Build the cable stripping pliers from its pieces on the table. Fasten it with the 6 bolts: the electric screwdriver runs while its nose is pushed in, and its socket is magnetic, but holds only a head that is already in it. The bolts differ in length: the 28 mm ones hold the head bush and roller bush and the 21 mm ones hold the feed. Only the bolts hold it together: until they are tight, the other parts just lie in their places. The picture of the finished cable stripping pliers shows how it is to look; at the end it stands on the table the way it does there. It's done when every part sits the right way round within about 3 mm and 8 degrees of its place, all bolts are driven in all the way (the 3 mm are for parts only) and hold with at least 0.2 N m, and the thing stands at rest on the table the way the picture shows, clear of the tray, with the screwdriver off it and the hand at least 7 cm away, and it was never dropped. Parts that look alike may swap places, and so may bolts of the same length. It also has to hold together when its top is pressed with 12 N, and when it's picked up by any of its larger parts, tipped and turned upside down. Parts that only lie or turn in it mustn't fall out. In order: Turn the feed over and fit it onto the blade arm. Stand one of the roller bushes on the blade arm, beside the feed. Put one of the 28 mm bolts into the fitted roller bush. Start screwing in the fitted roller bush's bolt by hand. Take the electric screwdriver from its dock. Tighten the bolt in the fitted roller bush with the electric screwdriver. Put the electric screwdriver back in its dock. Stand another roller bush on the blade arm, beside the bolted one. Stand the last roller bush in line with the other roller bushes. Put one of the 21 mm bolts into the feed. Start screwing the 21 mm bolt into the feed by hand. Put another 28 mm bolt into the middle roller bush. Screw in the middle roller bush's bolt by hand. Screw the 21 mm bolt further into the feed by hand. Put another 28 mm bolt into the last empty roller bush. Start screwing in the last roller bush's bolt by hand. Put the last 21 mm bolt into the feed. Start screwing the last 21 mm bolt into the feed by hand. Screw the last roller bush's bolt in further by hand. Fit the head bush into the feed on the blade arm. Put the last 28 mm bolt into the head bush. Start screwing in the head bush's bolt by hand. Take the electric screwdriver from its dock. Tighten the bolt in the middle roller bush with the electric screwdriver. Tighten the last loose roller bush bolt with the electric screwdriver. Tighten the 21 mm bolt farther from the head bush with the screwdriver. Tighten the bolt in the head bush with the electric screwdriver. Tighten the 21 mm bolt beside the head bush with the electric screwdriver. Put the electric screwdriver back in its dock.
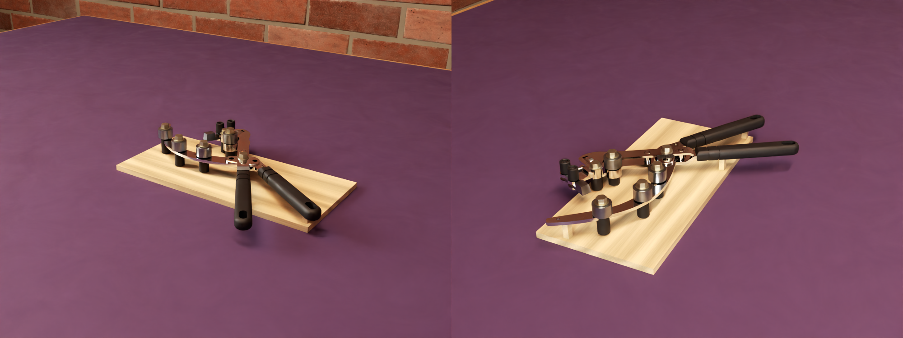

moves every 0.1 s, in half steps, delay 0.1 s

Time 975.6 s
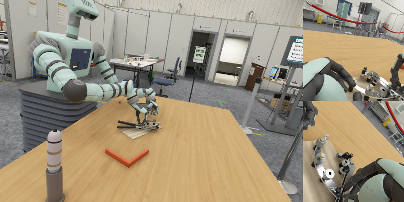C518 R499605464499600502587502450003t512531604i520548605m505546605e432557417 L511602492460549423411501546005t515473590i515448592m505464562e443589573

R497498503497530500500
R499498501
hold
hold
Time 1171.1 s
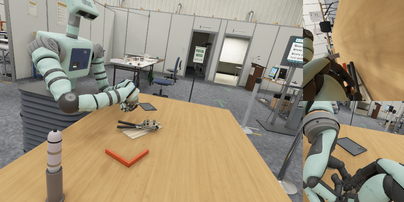C518 R481600495462586534568502573000t513533604i520546605m505546605e424571419 L480604496562565455559499581006t515474590i515447591m506464559e419599581

L496496502i500499500
Ri500499500 L494494503m500500501
Rt500501500m500499500 L490490507
L482484513
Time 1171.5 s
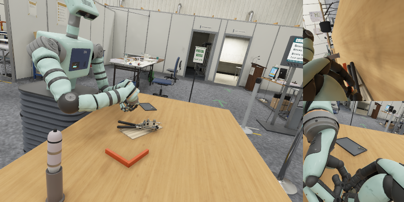C518 R481600495462586534568502573000t513533604i520545605m505546605e424571419 L479604496562565455559499581007t514475590i515446591m505464562e419599581

Rt500502500 L474478519
Rm500499499 L471474522
Rt500501500 L474478519
Rm500499500 L483486512
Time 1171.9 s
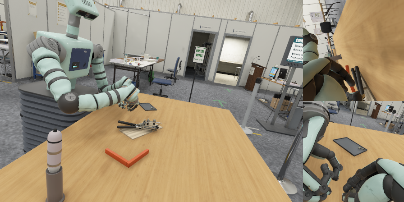C518 R481600495462586534568502573000t513534604i520545605m505545605e424571419 L474599501562565455559499581007t514475590i515446591m505464562e416599586

L490490505
Rt500499500
hold
hold
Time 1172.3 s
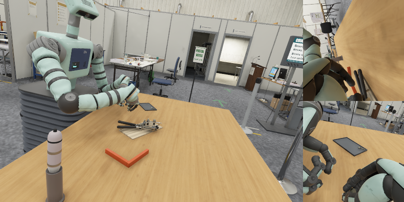C518 R481600495462586534568502573000t513533604i520545605m505545605e424571419 L472598502562565455559499581007t514475590i515446591m505464562e416599587

hold
Ri500501500m500501500
hold
hold
hold
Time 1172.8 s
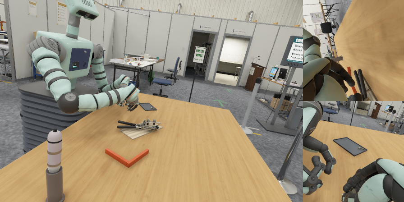C518 R481600495462586534568502573001t513532604i520545605m505546605e424571419 L472598502562565455559500581007t514475590i515446591m505464562e416599587

hold
Rt500501500
hold
hold
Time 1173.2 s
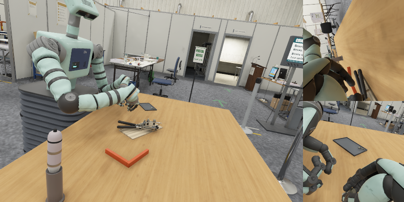C518 R481600495462586534568502573000t513533604i520546605m505546605e424571419 L472598502562565455559500581007t514475590i515446591m505464562e416599587

hold
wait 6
Rt500499500
hold
hold
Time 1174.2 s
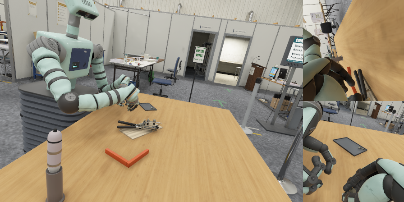C518 R481600495462586534568502573001t513532604i520546605m505546605e424571419 L472598502562565455559500581007t514475590i515446591m505464562e416599587

hold
Rt500501500
hold
Rt500502499
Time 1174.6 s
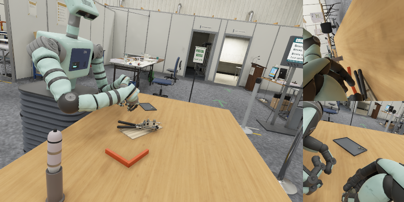C518 R481600495462586534568502573001t513533604i520546605m505546605e424571419 L472598502562565455559500581007t514475590i515446591m505464562e416599587

Rt500501500
hold
hold
hold
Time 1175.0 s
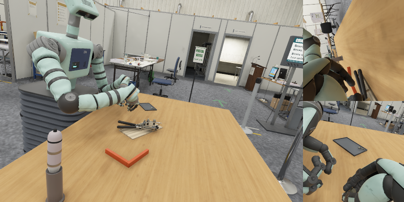C518 R481600495462586534568502573000t513533604i520546605m505546605e424571419 L472598502562565455559500581007t514475590i515446591m505464562e416599587

hold
hold
hold
Rt500499500
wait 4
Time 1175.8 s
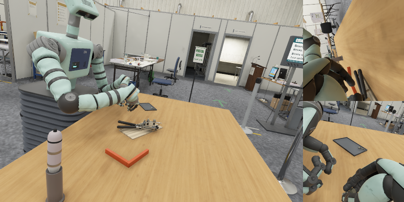C518 R481600495462586534568502573001t513532604i520546605m505546605e424571419 L472598502562565455559500581007t514475590i515446591m505464562e416599587

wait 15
R500496500
R501496499499502499500 Lt501496499i501504499
R507496493497506494500 L503496500503496503500t501492497i501508497m500500498
R518494484494512492500 L508496497507490510500t502488495i502511495m500500497
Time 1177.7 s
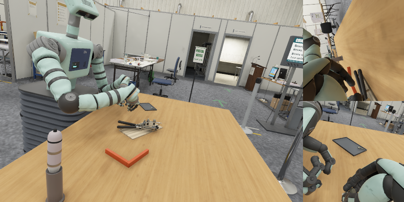C518 R482600495462586534569502573001t513532604i520546605m505546605e424570419 L472598502562565455559500581006t514474590i515446591m505464562e416599587

R529494475488518489500 L515496495510484515500t501490495i501509495
R538492467484524485500 L521496495512478519500t499505503i499495503m500500502
R543492463482526484500 L521496495512476522500m500500502e533496468
R544492462481526485500 L521496495511476524500
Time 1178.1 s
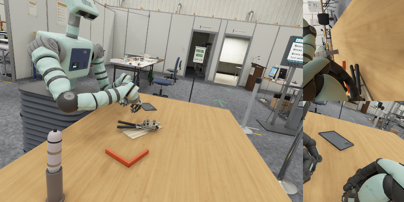C518 R490599488476592530580501561001t513532604i520546605m505546605e424568416 L476598501558576469547499588000t515467588i516453589m505464560e423598581

R544494464478528485500 L524496495511476524500m500500501e550482487
R545492466477528487500 L525494496511476524500e558476496
R545494466478526488500 L524494498508476524500
R544496464476528488500 L524494498507476525500
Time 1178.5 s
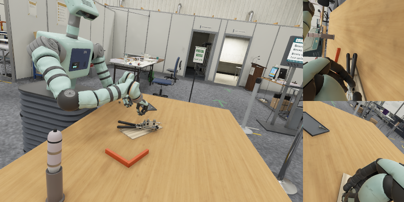C518 R501598479490598518590501543001t513532604i520546605m505546605e426565416 L482598501546588486530499595004t514473591i515448592m505464562e434594578

R543496466474528490500 L524494495505476527500
R544500467476526491500 L524494495505476527500
R543506469479524494500 L523494496504476525500
R539514473480522495500 L523496496501476525500
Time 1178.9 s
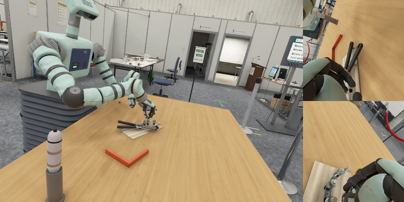C518 R511598471499600501597500523001t513532604i520546605m505546605e431563420 L487598500529596497512499599004t514473591i515448592m505464562e441590573

R529518481484516496500 L524496498501476525500e534476493
R515510490491508497500 L527494498501476525500e540472501
R504502496494504497500 L527494498498476526500
R499500499 L524496498495476526500
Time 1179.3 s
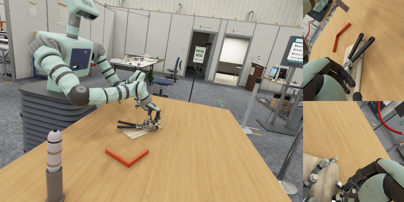C518 R517602466501600492599500513001t513532604i520546605m505546605e433563423 L493598499509600501493499600004t514473591i515448592m505464562e448585572

L524496498495476526500
L524496498495476526500
L524496501494476524500
L524498501491476524500
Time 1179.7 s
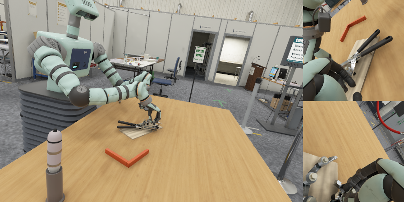C518 R517602466501600491599500513001t513532604i520546605m505546605e433563423 L497598498490600498477500597004t514473591i515448592m505464562e451583570

L525498499491476524500
L524498501490476523500
L524498501488476522500
L525498499488476522500
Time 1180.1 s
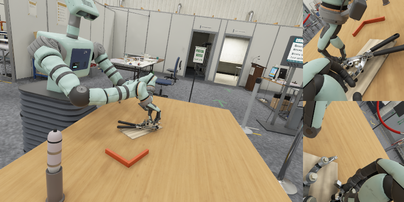C518 R517602466501600491599500513001t513532604i520546605m505546605e433563423 L503598498470594486458500591004t514473591i515448592m505464562e453581569

L525498499488476522500
L523500502485476522500e507492504
L521500503484476520500
L521500503484476520500
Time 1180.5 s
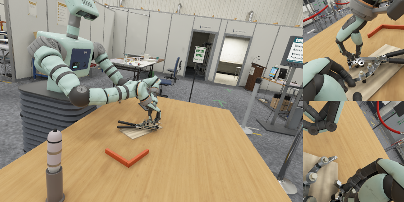C518 R517602466501600491599500513001t513532604i520546605m505546605e433563423 L509598497458586470442500581004t514473591i515448592m505464562e455579569

L523500502484476520500
L521500501482476519500
L521500501481474518500
L521498501481474515500e497504503
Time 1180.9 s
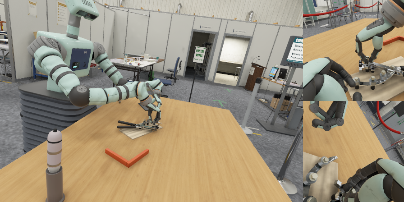C518 R517602466501600491599500513001t513532604i520546605m505546605e433563423 L514598497453573451428500569004t514473591i515448592m505464562e454580568

L521498501479476514500e499502510
L520498502478476515500
L520500502479476514500
L517500499482480511500e494506500
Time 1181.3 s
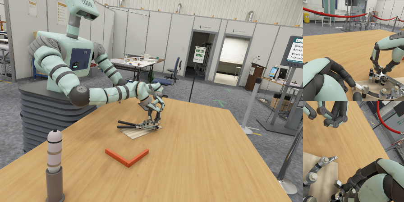C518 R517602466501600491599500513001t513532604i520546605m505546605e433563423 L520598497456558431416500554004t514473591i515448592m505464562e452582569

L511498500486486506500
L504496501492492503500e503498508
L500496500496496502500
hold
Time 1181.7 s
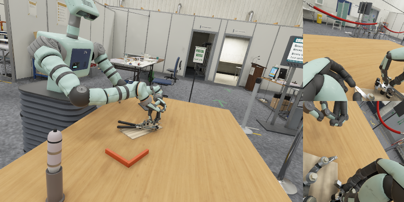C518 R517602466501600491599500513001t513532604i520546605m505546605e433563423 L523598496460550423411501546004t514473591i515448592m505464562e452582571

hold
hold
hold
L497496500
hold
hold
hold
hold
hold
L497496500
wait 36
R500498500
hold
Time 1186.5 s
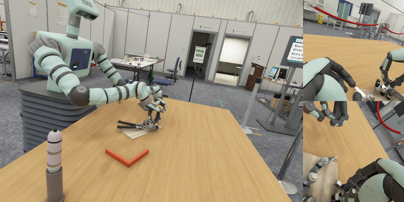C518 R517602466501600491599500513001t513532604i520546605m505546605e433563423 L523598496460549423411501546004t514473591i515448592m505464562e452582571

R500500500
R500502500
hold
R497498500
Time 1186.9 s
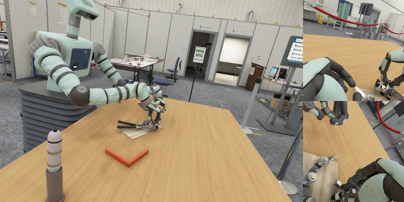C518 R517603466501600491599500513001t513532604i520546605m505546605e433563423 L523598496460549423411501546004t514473591i515448592m505464562e452582571

R497498500
hold
R497498503
hold
hold
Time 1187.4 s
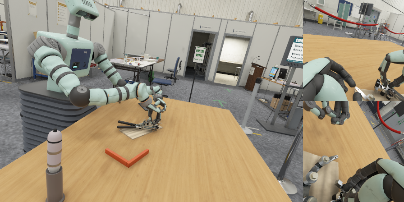C518 R517603466501600491599500513001t513532604i520546605m505546605e433563423 L523598496460549423411501546004t514473591i515448592m505464562e452582571

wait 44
R497498500
hold
R499500499
hold
hold
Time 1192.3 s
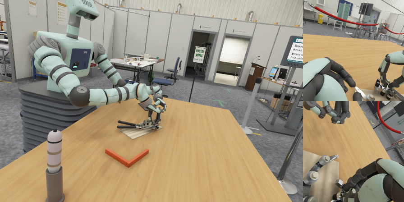C518 R517604466501600491599500513001t513532604i520546605m505546605e433563423 L523598496460549423411501546004t514473591i515448592m505464562e452582571

R499498501
R499500501
hold
R497498500
R497498500
